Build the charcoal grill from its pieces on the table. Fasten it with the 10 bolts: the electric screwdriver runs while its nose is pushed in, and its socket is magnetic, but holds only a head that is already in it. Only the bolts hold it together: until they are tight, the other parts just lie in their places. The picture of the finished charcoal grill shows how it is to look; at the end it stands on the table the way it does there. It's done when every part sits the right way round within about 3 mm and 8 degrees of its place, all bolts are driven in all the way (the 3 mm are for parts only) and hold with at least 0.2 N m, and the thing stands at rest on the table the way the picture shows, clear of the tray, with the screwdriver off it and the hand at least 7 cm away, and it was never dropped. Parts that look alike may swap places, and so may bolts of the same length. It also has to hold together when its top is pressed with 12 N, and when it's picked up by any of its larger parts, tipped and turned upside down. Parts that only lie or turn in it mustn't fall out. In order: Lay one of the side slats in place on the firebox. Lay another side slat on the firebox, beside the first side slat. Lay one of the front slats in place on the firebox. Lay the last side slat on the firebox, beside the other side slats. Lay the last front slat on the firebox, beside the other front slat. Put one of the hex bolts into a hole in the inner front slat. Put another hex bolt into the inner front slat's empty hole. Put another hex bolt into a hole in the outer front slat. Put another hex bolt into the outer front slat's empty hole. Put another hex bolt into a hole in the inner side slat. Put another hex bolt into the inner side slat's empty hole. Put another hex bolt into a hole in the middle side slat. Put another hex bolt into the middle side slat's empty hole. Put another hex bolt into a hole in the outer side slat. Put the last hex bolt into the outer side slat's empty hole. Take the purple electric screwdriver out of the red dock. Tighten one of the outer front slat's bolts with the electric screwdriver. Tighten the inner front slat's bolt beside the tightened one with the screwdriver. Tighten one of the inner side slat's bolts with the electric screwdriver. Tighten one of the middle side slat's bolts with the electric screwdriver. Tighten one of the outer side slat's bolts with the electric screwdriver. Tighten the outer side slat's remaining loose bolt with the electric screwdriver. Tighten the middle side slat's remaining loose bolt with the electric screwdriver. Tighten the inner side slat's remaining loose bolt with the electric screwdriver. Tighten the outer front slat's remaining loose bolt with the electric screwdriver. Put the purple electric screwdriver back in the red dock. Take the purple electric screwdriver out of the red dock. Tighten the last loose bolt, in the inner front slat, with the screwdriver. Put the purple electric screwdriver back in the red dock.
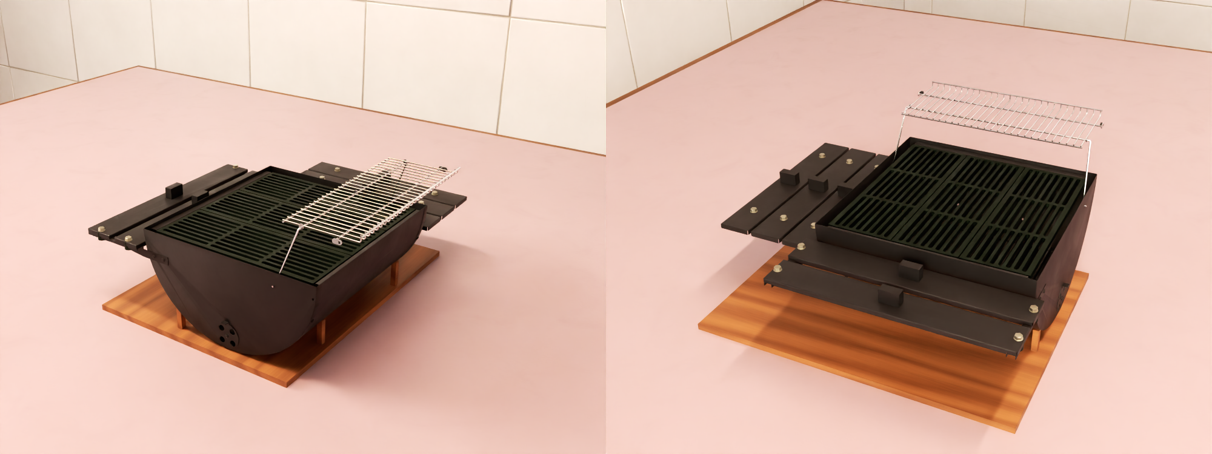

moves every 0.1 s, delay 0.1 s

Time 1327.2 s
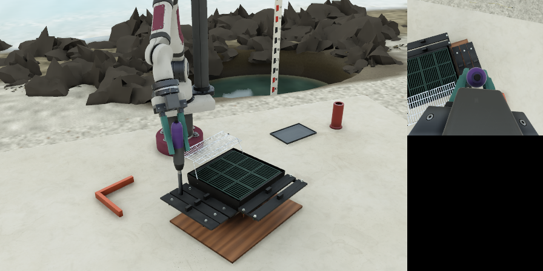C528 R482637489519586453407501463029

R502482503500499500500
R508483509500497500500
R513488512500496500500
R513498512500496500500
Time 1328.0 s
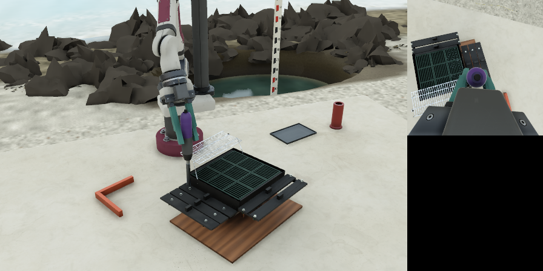C528 R488634495522586454410500457029

R500501500
hold
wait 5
R500500501
R500502501
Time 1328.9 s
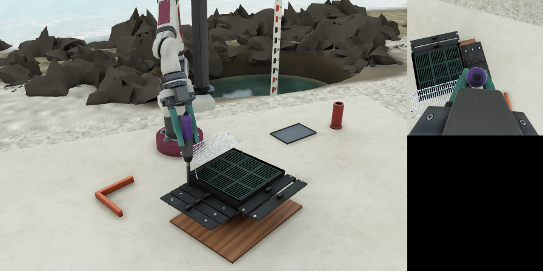C528 R488635495522586454410500457029

R500503501
R500503500
R500503500
R500503500
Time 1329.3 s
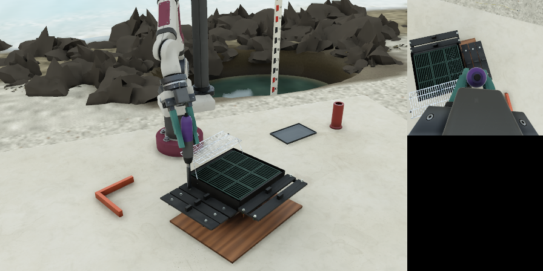C528 R488636495522586454410500457029

R500505500
R500505500
R500505500
R501504500500500499500
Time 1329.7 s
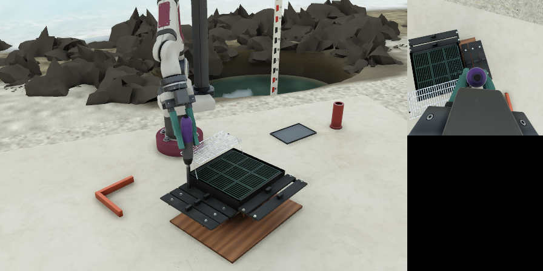C528 R488637495522586455410500457029

hold
R500504500
hold
hold
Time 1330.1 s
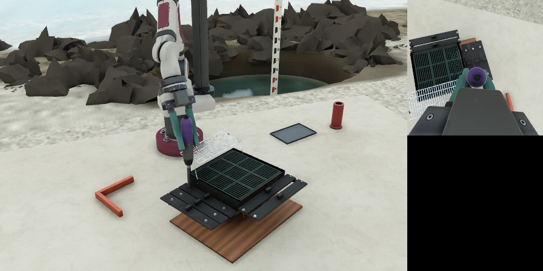C528 R488637495522586454410501457029

hold
hold
hold
R500503500
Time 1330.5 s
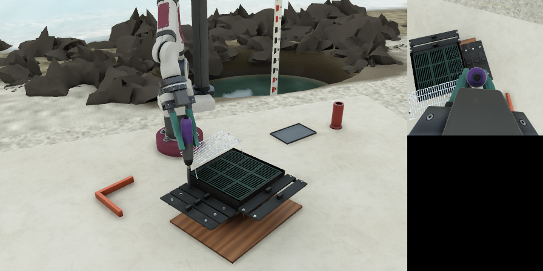C528 R488637495522586454410501457029

hold
R501503500
hold
R500503500
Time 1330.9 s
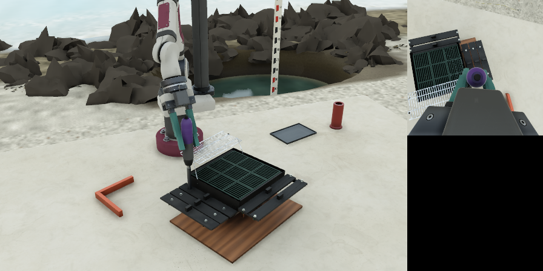C528 R488638495522586454410501457029

R500503500
hold
hold
hold
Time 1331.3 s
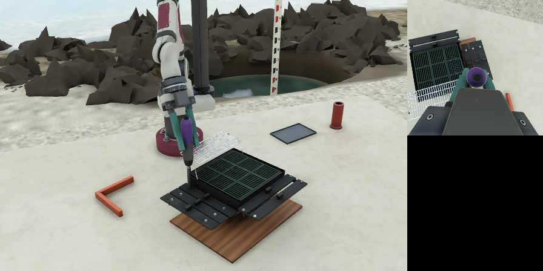C528 R488638495522586454410501457029

R500503500
hold
hold
hold
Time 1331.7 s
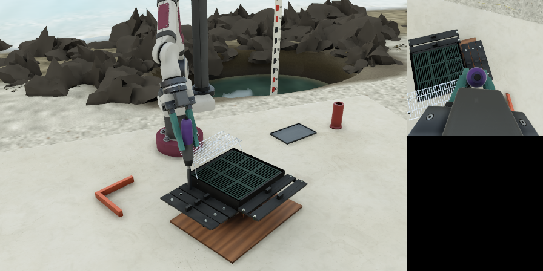C528 R488638495522586454410501457029

hold
hold
hold
hold
hold
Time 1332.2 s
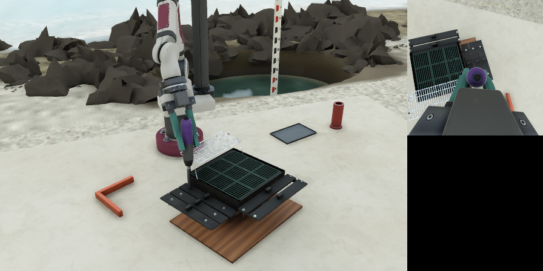C528 R488638495522586454410501457029

hold
R500501500
R500499501
R500498501
hold
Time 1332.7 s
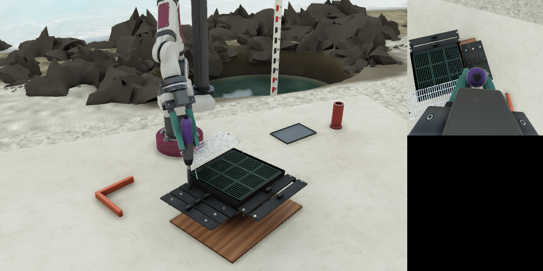C528 R488637495522586454410501457029

R500499500
hold
hold
hold
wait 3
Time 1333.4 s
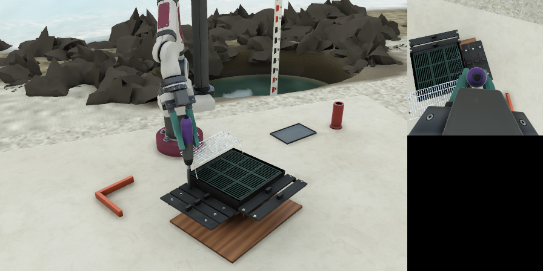C528 R488637495522586454410501457029

hold
hold
hold
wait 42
R499497500
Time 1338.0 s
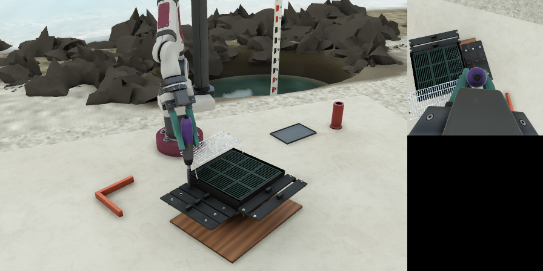C528 R488637495522586454410501457029

R499489500
R502481499500499501500
R509477494500496501500
R519476490499493501500
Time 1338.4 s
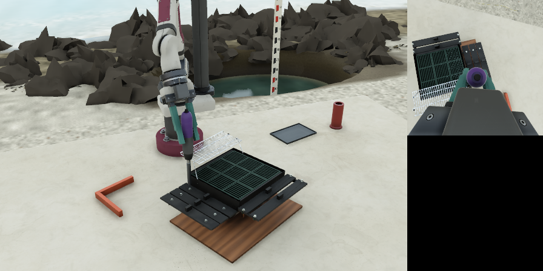C528 R489632495522586455410500456029

R532482487499491500500
R542489488500490499500
R549495494502489499500
R552498500503488498500
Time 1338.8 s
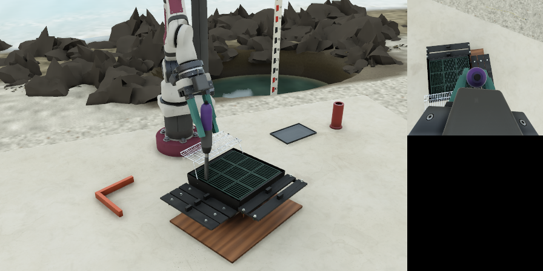C528 R504625490527587459417500445029

R553499502502488498500
R552499503501488498500
R552500505501488499500
R551500506501488499500
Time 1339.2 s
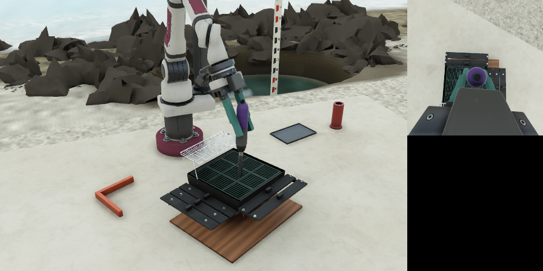C528 R526625491534588467428502431029

R551501508500488499500
R550501508499488499500
R546502509499490498500
R542503510499491498500
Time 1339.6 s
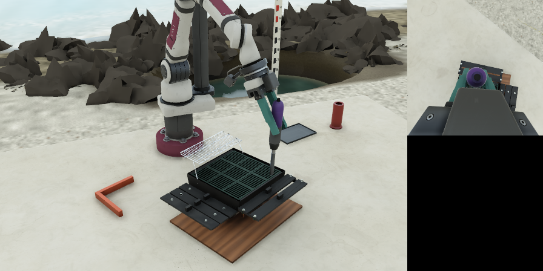C528 R548626494539588474441502420029

R537503509498492498500
R531503507498494498500
R525505506499495498500
R518508506499496498500
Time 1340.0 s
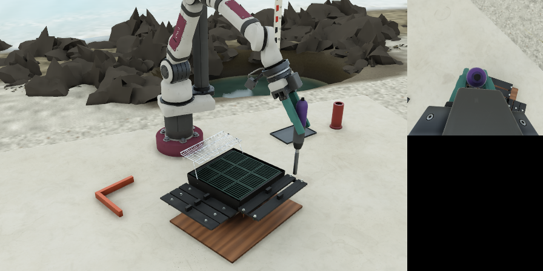C528 R563628497543587476449501414029

R509511504499497499500
R502510502
R500505500
R500501500
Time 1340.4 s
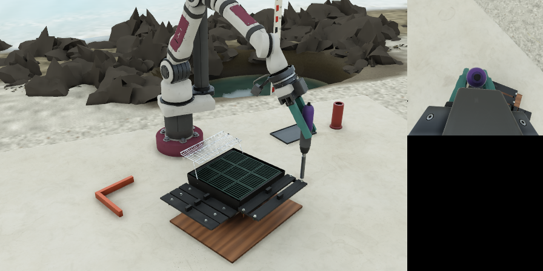C528 R567632498545586477452501412029

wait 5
R500500500
R500502500
R500503500
R500504500
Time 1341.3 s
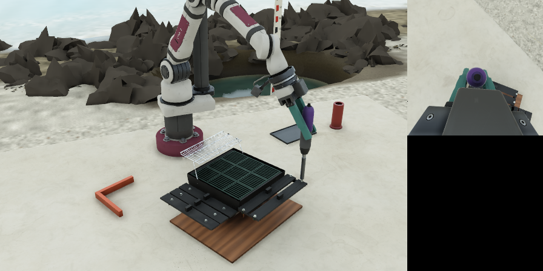C528 R567632498545586476452501412029

R500504500
R500503500
R500503501
R500504501
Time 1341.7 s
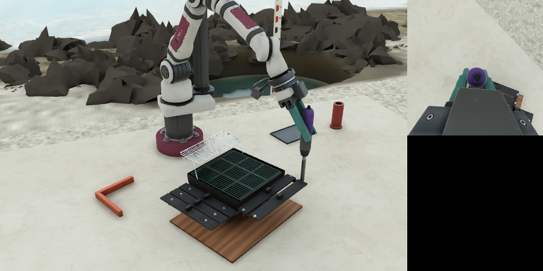C528 R567634498545586477452501412029

R500504501
hold
hold
R499503500
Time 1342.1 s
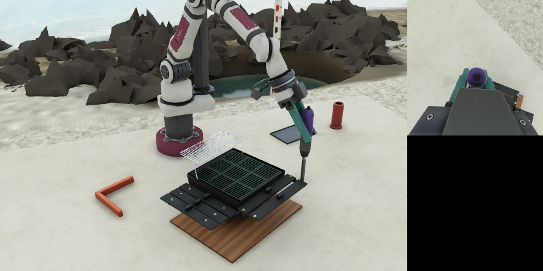C528 R567634498545586476452501412029

hold
R500503500500500501500
hold
R500504500
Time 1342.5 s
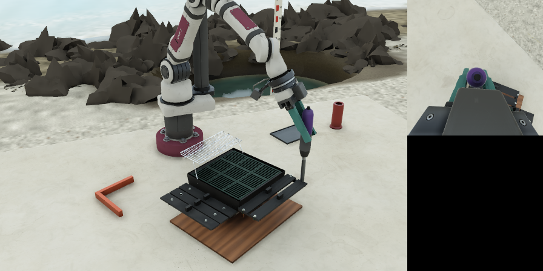C528 R567634498545586476452501412029

hold
hold
hold
hold
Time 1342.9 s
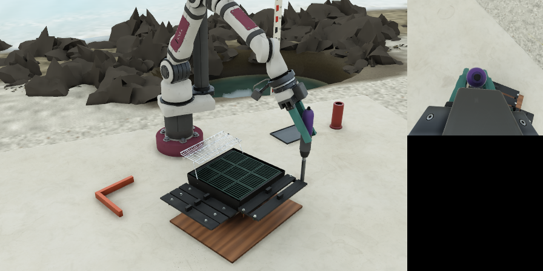C528 R567634498545586476452501412029

R500504500
hold
hold
hold
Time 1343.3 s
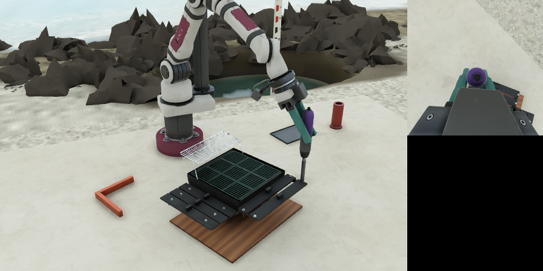C528 R567635498545586476452501412029

hold
hold
hold
hold
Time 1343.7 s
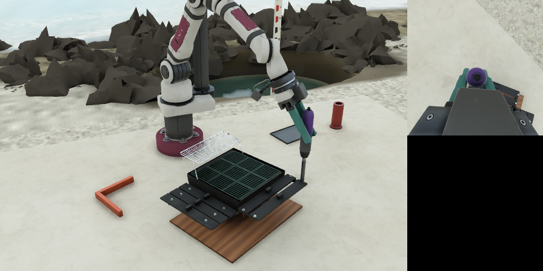C528 R567635498545586476452501412029

hold
hold
hold
hold
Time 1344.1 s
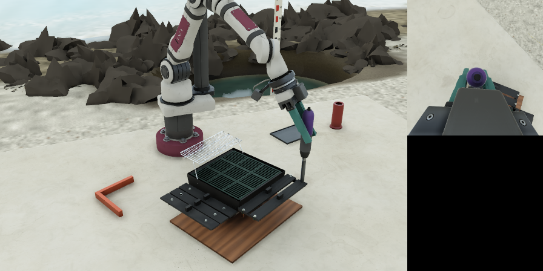C528 R567635498545586476453501412029

hold
hold
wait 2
R499501500
R499499500
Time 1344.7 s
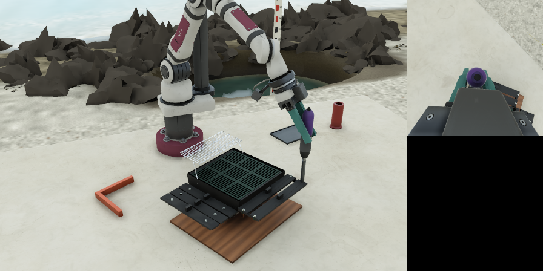C528 R567635498545586476452501412029

R499499500
hold
hold
hold
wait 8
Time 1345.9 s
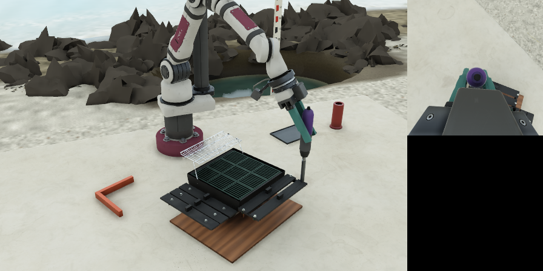C528 R567634498545586476452501412029

hold
hold
hold
hold
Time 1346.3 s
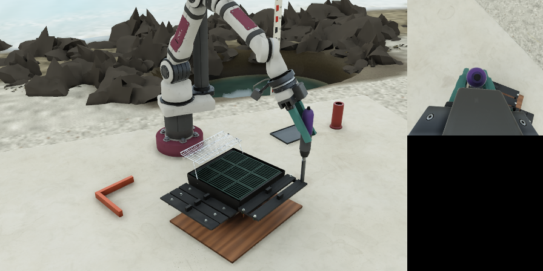C528 R567634498545586476452501412029

hold
hold
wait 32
R500498501
R500491501
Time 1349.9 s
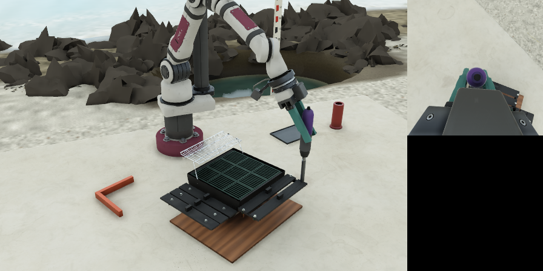C528 R567634498545586476452501412029

R502483504500499501500
R507482514500495500500
R513484526500492499500
R517487536500489500500
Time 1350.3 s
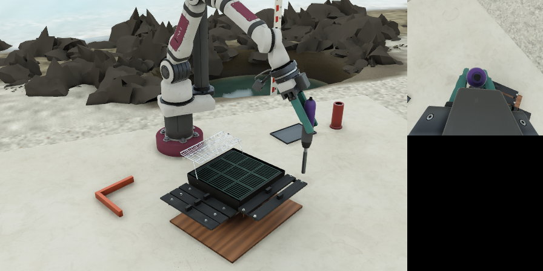C528 R569628503546586478456500410029

R519489543500487500500
R521491547501485500500
R521492548501485500500
R522492549501485499500
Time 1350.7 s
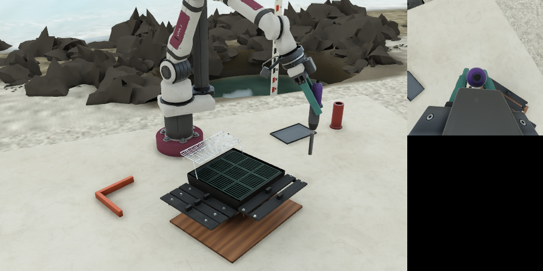C528 R577624522549586487475500403029

R523493548501484499500
R522494548501484500500
R522496547501485500500
R522496547501485499500
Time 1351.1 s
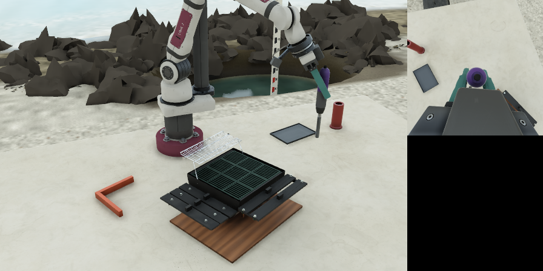C528 R587622542550587499497500400029

R522497548501485499500
R521497549500485499500
R521497549500485499500
R522497548501485500500
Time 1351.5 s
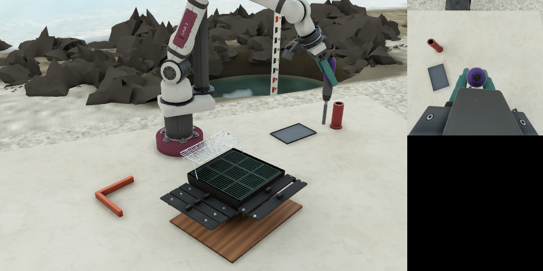C528 R596620563550586509519500402029

R522497548501485500500
R522497548501484499500
R522498548501485499500
R522499548501485499500
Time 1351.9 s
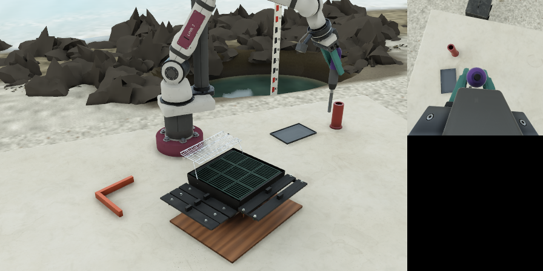C528 R606620584546587521541500409029

R522500548501485499500
R521501547501485499500
R520501546501485499500
R520502544501486499500
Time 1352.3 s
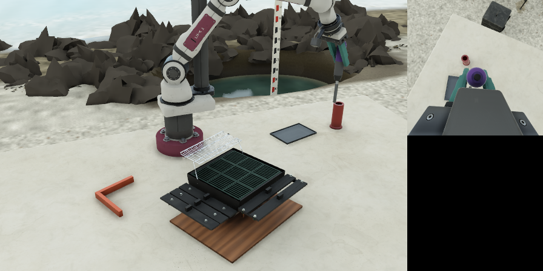C528 R615620604540587530560501420029

R520504542501486499500
R517506538501488499500
R514508531501490499500
R510514522501493499500
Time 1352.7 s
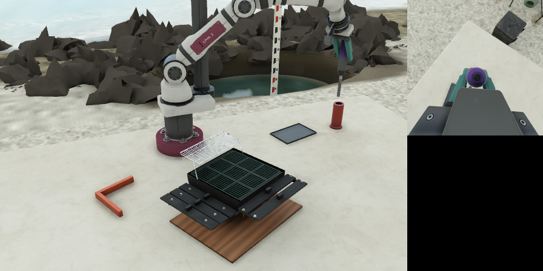C528 R623622621533586538574501433029

R507520513501496499500
R503522506
R501522501
R500524500
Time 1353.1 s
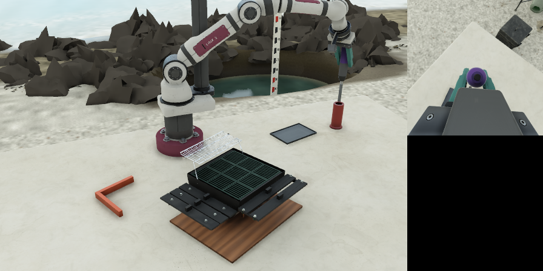C528 R625631626532586540578501437029

R500525500
R499525500
R499524499
R499522499
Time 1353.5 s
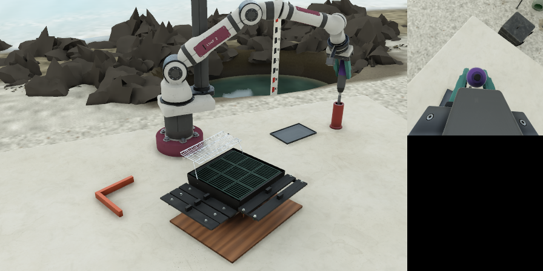C528 R625642626532586540578501437029

R500520499
R500517499
R500514499
R500511499
